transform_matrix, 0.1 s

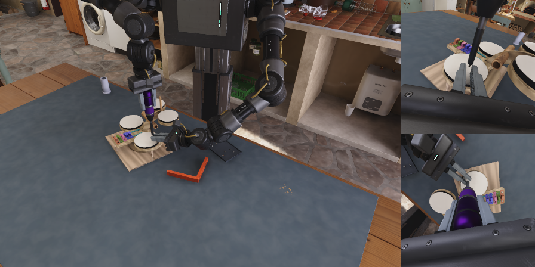R 496 -109 255, 0 0 -100, 77 -64 -1, 35. L 498 -97 100, -8 -97 -23, -100 8 0, 10. Camera 1305 314 823, -76 -20 -62, -26 96 0
right matrix: 0.636 0.772 -0.005 0.496 0.772 -0.636 0.005 -0.109 0.001 -0.007 -1.000 0.255; gripper: 0.035
left matrix: -0.019 -0.996 -0.081 0.498 -0.233 0.084 -0.969 -0.097 0.972 0.000 -0.234 0.100; gripper: 0.010

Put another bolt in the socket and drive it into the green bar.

right matrix: 0.636 0.772 -0.003 0.495 0.772 -0.636 0.005 -0.115 0.002 -0.006 -1.000 0.267; gripper: 0.025
left matrix: -0.020 -0.997 -0.081 0.497 -0.232 0.083 -0.969 -0.097 0.973 -0.001 -0.233 0.100
